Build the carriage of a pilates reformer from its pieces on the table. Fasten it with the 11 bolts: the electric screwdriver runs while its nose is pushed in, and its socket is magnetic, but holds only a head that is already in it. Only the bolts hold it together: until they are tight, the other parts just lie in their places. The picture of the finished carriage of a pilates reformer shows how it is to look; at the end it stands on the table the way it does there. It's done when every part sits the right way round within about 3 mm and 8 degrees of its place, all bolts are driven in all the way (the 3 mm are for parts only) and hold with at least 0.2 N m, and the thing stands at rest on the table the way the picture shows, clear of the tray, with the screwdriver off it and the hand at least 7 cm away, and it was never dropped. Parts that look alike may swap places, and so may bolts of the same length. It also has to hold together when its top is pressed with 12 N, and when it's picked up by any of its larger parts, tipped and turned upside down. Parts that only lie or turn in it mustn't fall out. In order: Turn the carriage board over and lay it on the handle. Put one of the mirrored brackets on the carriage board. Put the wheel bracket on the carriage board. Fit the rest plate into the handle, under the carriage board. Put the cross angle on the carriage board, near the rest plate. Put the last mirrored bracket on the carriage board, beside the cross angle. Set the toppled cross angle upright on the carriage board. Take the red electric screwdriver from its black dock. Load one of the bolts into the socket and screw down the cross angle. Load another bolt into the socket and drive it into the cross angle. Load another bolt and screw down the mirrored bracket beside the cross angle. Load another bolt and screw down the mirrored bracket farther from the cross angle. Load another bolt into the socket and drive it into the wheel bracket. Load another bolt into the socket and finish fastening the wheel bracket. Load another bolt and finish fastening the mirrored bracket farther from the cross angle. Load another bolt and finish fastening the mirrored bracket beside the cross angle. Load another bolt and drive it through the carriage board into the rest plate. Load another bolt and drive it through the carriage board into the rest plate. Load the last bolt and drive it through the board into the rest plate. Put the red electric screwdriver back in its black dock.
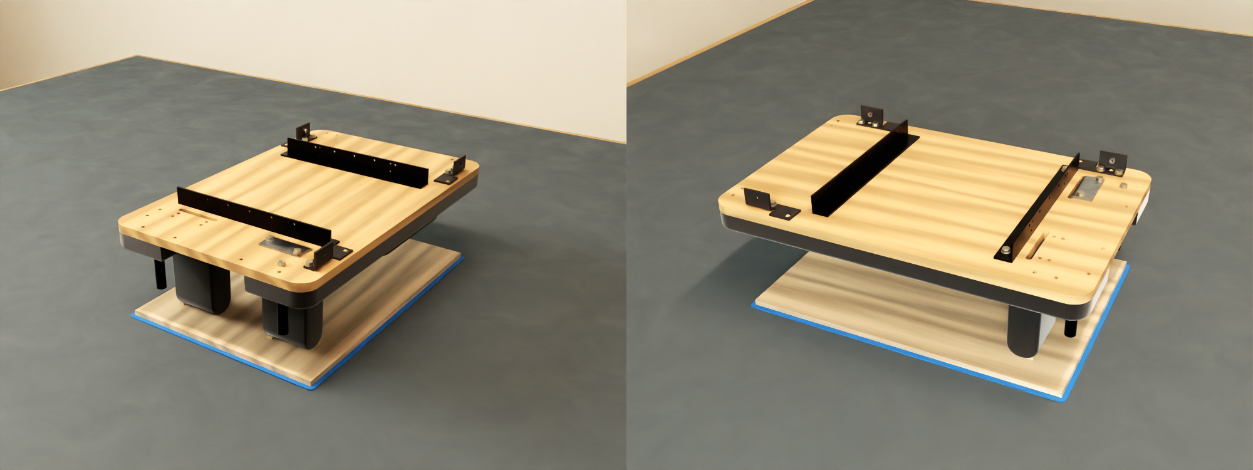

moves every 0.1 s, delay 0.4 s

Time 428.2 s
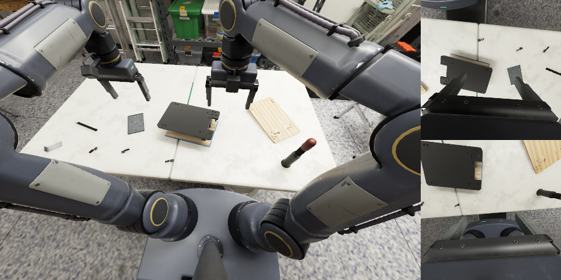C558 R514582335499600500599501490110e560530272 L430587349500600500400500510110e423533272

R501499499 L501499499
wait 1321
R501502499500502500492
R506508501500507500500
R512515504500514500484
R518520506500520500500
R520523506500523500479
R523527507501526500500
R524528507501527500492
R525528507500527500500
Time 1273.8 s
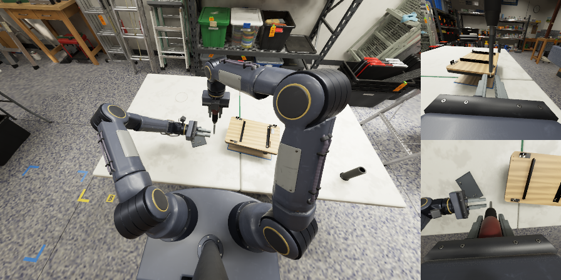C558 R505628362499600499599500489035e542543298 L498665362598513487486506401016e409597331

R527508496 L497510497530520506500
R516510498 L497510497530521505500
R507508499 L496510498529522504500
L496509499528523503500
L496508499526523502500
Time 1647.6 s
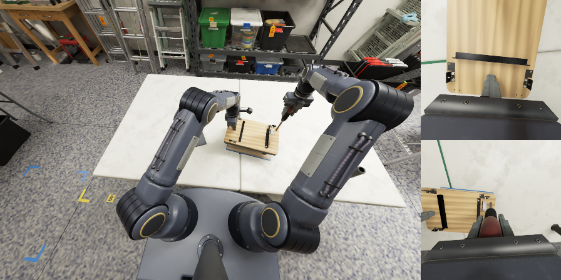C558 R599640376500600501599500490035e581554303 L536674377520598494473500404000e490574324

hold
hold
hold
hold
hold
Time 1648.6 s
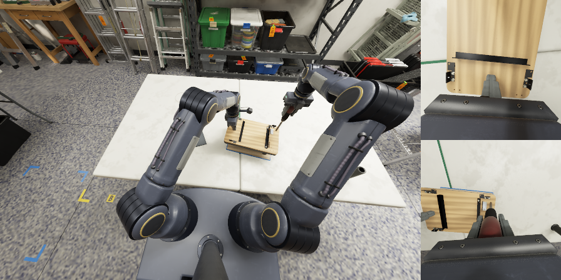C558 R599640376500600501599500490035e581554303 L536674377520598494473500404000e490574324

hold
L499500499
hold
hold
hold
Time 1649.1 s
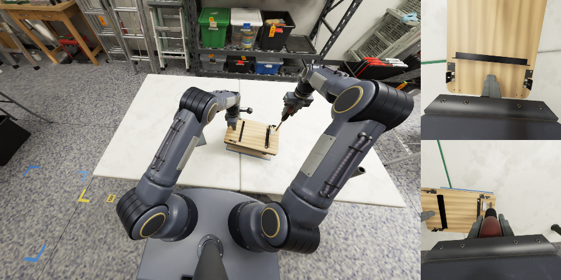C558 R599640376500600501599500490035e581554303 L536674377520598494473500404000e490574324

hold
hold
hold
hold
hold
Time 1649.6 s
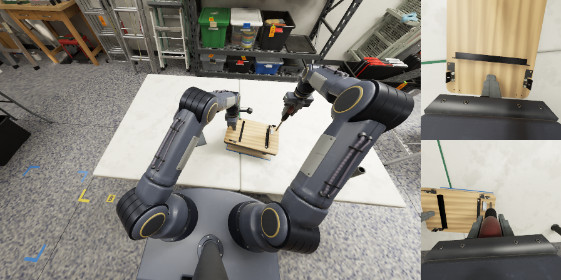C558 R599640376500600501599500490035e581554303 L536674377520598494473500404000e490574324

hold
hold
hold
hold
hold
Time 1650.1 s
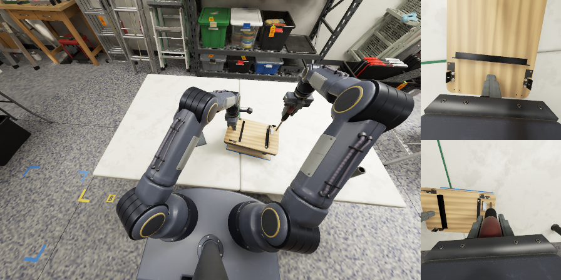C558 R599640376500600501599500490035e581554303 L536674377520598494473500404000e490574324

hold
hold
hold
hold
hold
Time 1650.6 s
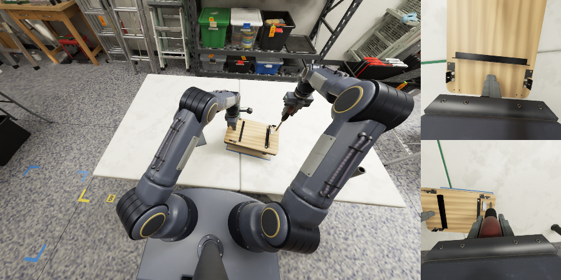C558 R599640376500600501599500490035e581554303 L536674377520598494473500404000e490574324

hold
hold
hold
hold
R499504498
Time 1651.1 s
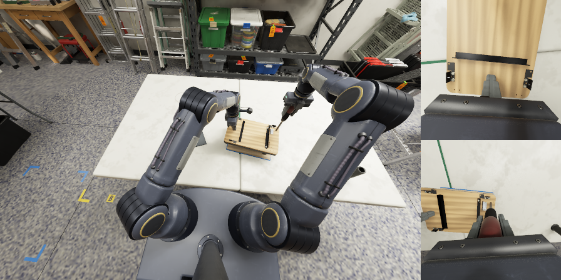C558 R599640376500600501599500490035e581554303 L536674377520598494473500404000e490574324

hold
hold
hold
hold
hold
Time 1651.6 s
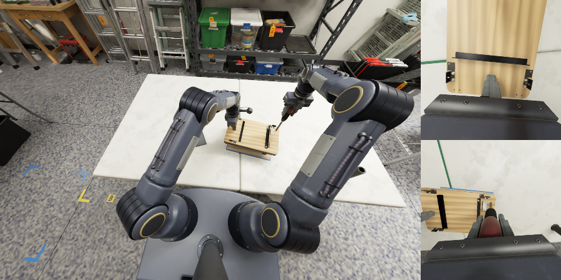C558 R599640376500600501599500490035e581554303 L536674377520598494473500404000e490574324

hold
hold
hold
hold
hold
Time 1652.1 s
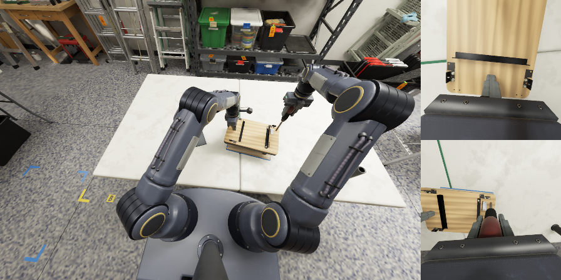C558 R599640375500600501599500490035e581554303 L536674377520598494473500404000e490574324

hold
hold
hold
hold
hold
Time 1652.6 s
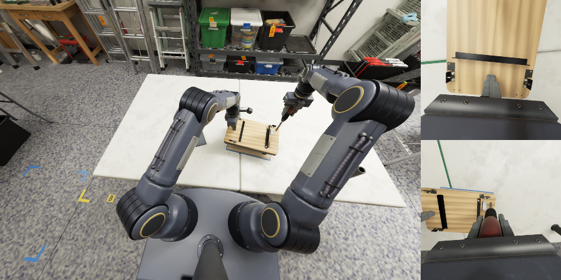C558 R599640375500600501599500490035e581554303 L536674377520598494473500404000e490574324

hold
hold
hold
hold
hold
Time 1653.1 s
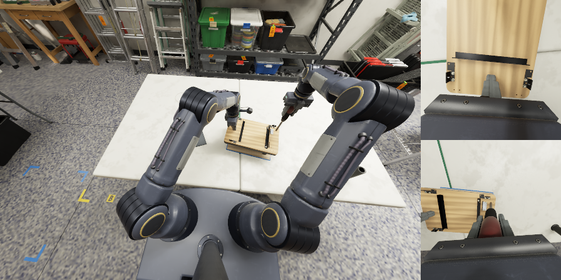C558 R599640375500600501599500490035e581554303 L536674377520598494473500404000e490574324

L500500499
hold
hold
hold
hold
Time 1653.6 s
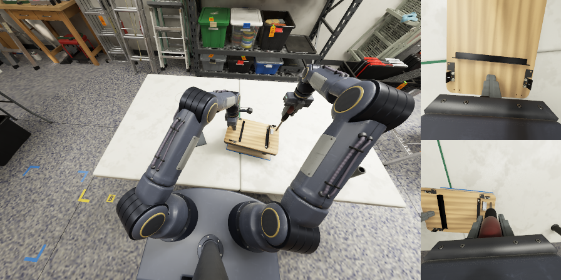C558 R599640376500600501599500490035e581554303 L536674377520598494473500404000e490574324

hold
hold
L499500500
hold
hold
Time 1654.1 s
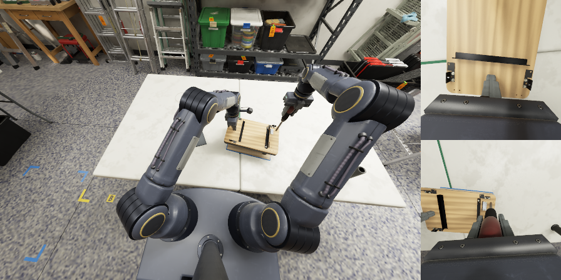C558 R599640375500600501599500490035e581554303 L536674377520598494473500404000e490574324

hold
hold
hold
hold
L499501499
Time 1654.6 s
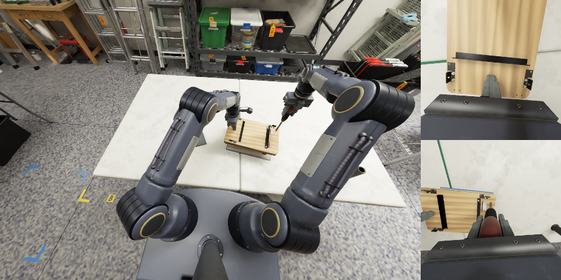C558 R599640375500600501599500490035e581554303 L536674377520598494473500404000e490574324

L499500499
hold
hold
hold
hold
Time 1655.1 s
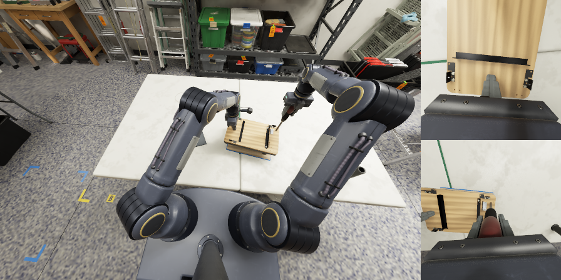C558 R599640375500600501599500490035e581554303 L536674377520598494473500404000e490574324

hold
hold
hold
hold
hold
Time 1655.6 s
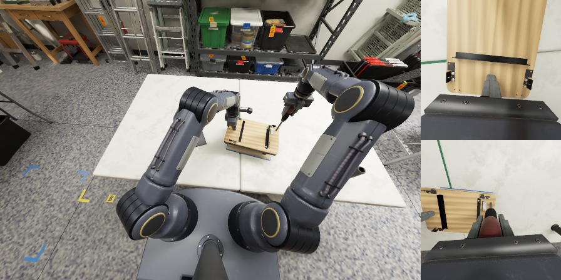C558 R599640375500600501599500490035e581554303 L536674377520598494473500404000e490574324

hold
L500500499
hold
hold
hold
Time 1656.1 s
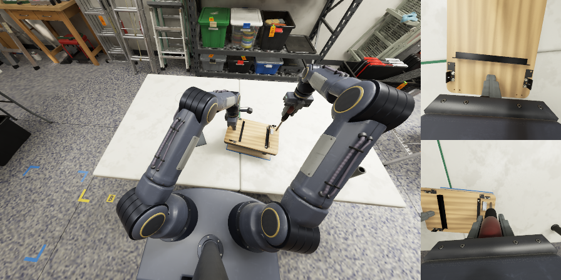C558 R599640375500600501599500490035e581554303 L536674377520598494473500404000e490574324

hold
hold
hold
hold
hold
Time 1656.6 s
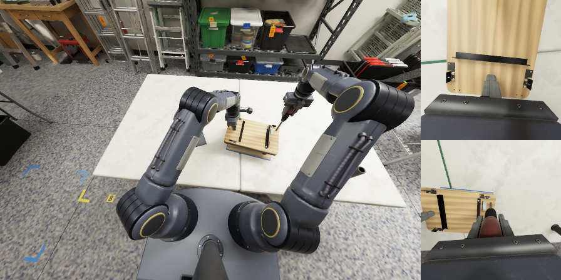C558 R599640375500600501599500490035e581554303 L536674377520598494473500404000e490574324

hold
hold
hold
hold
hold
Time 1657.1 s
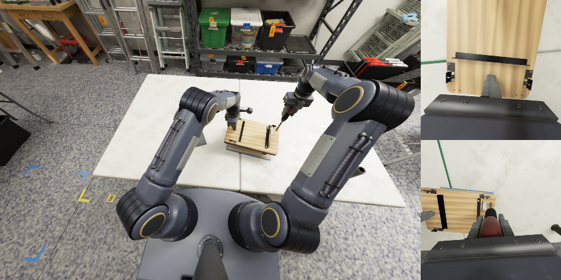C558 R599640375500600501599500490035e581554303 L536674377520598494473500404000e490574324

hold
hold
hold
hold
hold
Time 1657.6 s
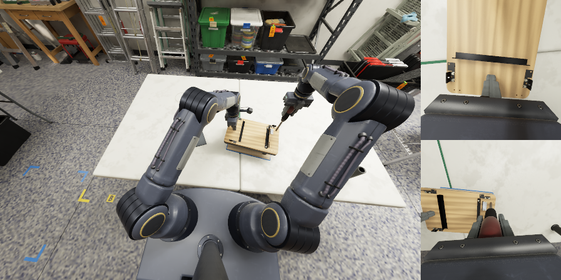C558 R599640375500600501599500490035e581554303 L536674377520598494473500404000e490574324

hold
L499501499
hold
L499500499
hold
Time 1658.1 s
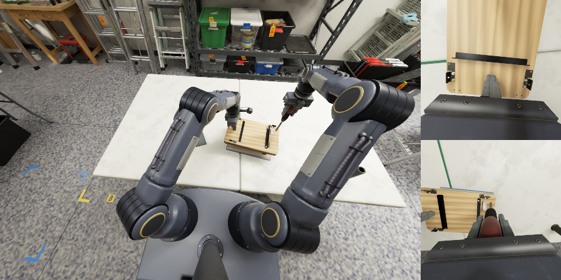C558 R599640375500600501599500490035e581554303 L536674377520598494473500404000e490574324

hold
hold
hold
hold
hold
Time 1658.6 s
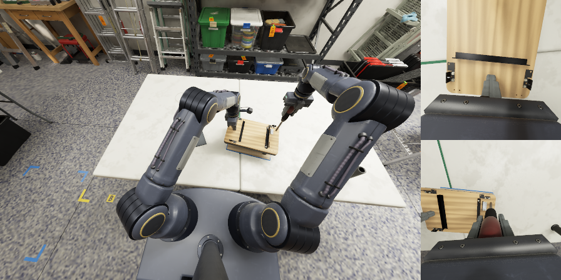C558 R599640376500600501599500490035e581554303 L536674377520598494473500404000e490574324

hold
hold
hold
hold
hold
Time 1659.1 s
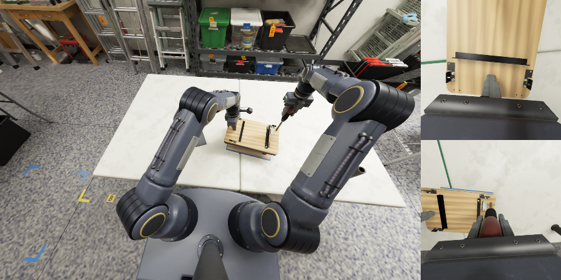C558 R599640375500600501599500490035e581554303 L536674377520598494473500404000e490574324

hold
hold
hold
hold
hold
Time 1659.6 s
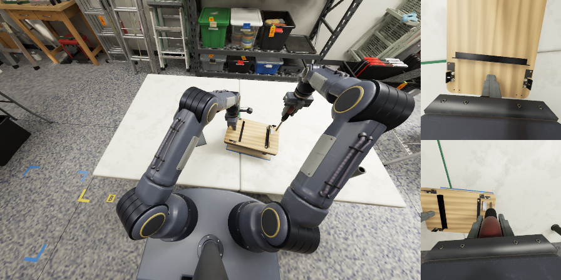C558 R599640375500600501599500490035e581554303 L536674377520598494473500404000e490574324

hold
hold
hold
hold
hold
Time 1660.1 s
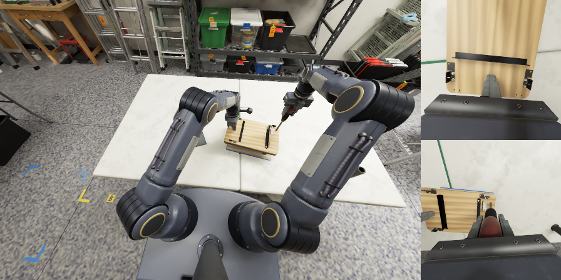C558 R599640376500600501599500490035e581554303 L536674377520598494473500404000e490574324

hold
hold
hold
hold
hold
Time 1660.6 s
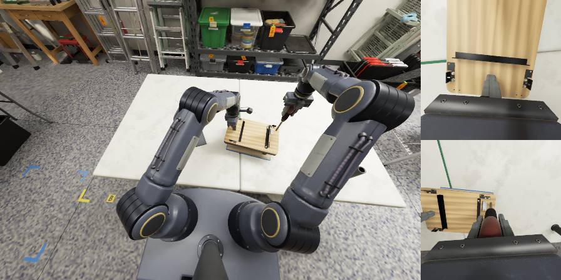C558 R599640375500600501599500490035e581554303 L536674377520598494473500404000e490574324

hold
hold
hold
hold
hold
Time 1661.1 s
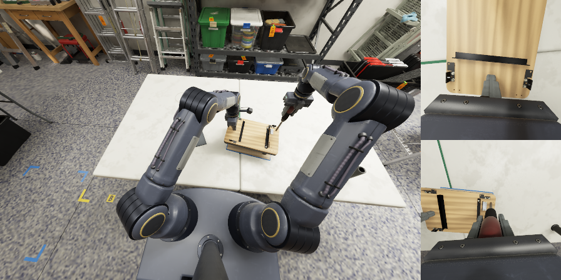C558 R599640375500600501599500490035e581554303 L536674377520598494473500404000e490574324

hold
hold
hold
hold
hold
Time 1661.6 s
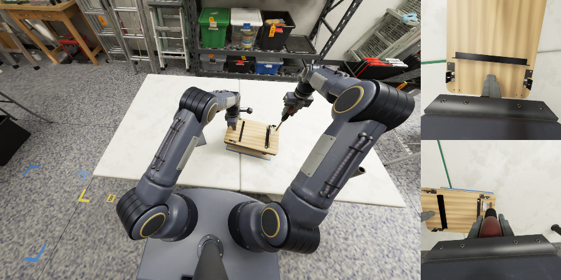C558 R599640375500600501599500490035e581554303 L536674377520598494473500404000e490574324

hold
hold
hold
hold
hold
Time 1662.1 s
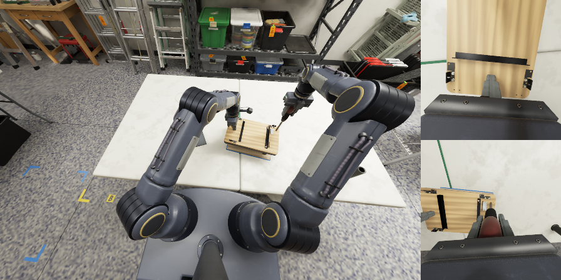C558 R599640376500600501599500490035e581554303 L536674377520598494473500404000e490574324

hold
hold
R499503499
R499501499
R499500498
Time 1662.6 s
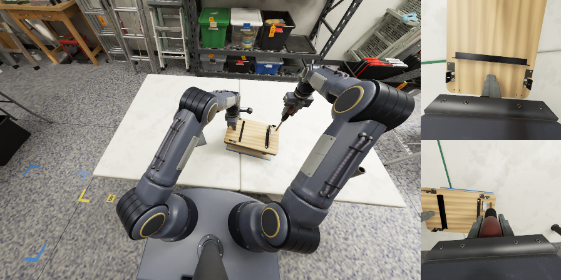C558 R599640375500600501599500490035e581554303 L536674377520598494473500404000e490574324

R498500498
R498500498
R499500499
R499500499
hold
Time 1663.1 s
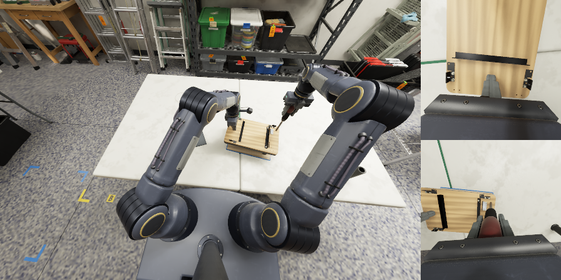C558 R599640375500600501599500490035e581554303 L536674377520598494473500404000e490574324

hold
hold
L499501499
R499500498
R499499498 L499500499
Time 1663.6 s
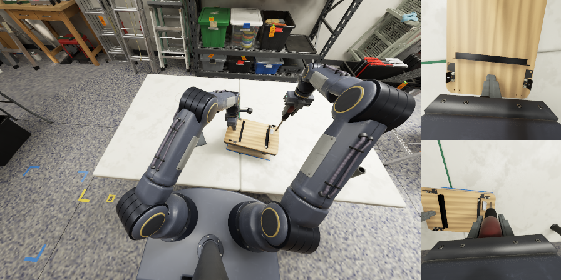C558 R599639375500600501599500490035e581554303 L535674377520598494473500404000e490574324

hold
hold
R498498499
hold
L499501499
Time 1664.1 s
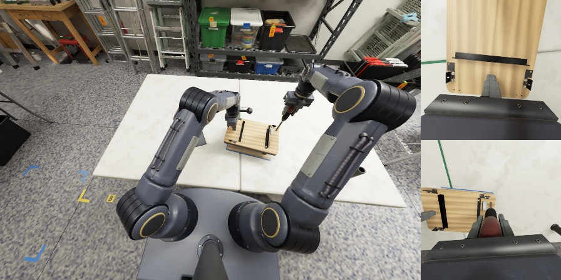C558 R599639375500600501599500490035e581554303 L535674377520598494473500404000e490574324

hold
L499500499
hold
R499499499 L499501499
hold
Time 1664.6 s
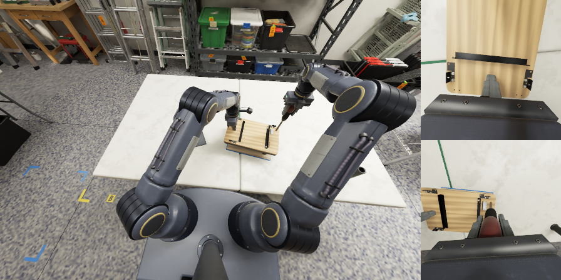C558 R599639375500600501599500490035e581553303 L535674377520598494473500404000e490574323

L499500499
R499498498
hold
hold
R499499499
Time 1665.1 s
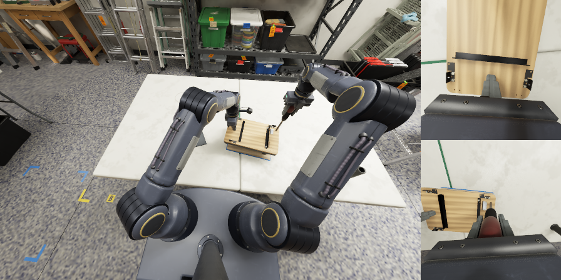C558 R599639375500600501599500490035e581554303 L535674377520598494473500404000e490574324

R499498499499500500500
hold
hold
R498499499
hold
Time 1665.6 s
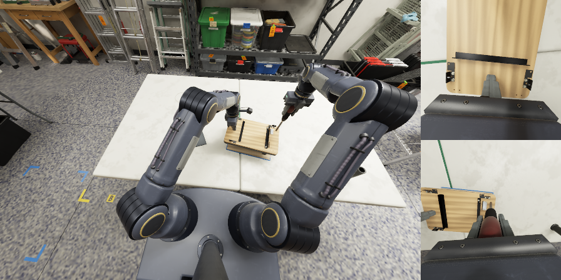C558 R599639375500600501599500490035e581553302 L535674377520598494473500404000e490574323

hold
R499498498
hold
hold
R499499499
